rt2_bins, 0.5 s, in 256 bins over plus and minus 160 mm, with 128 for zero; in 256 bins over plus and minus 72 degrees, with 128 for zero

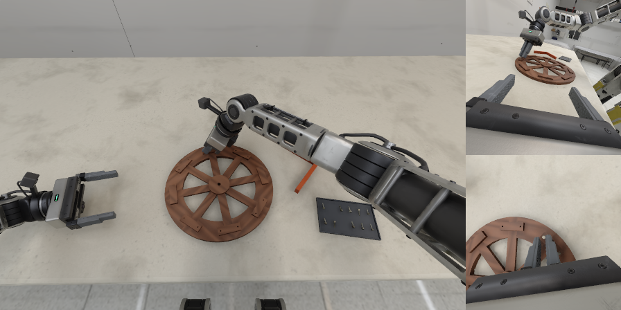R 525 80 39, 13 49 -86, 95 -31 -4, 11. L 355 309 65, 27 -96 -11, -96 -27 0, 109. Base. Head 0 53. Camera 114 0 547, 60 0 -80, 0 -100 0

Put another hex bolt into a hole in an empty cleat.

0 127 127 145 128 128 128 230 128 128 128 128 128 128 3 128 128 128 128 128
